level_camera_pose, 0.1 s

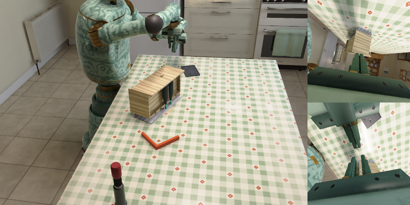R 81 727 1757, -1 100 -1, 96 1 -29, 16. L 94 768 1794, -25 48 -84, 96 0 -28, 2. Base. Camera 1723, -2 54 84, 100 4 0
R520682689499600499596501471016 L523692698475548416596500472002 B500500500

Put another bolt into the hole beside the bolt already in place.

R522682694500600500596500471016 L523692698475548416596500472000
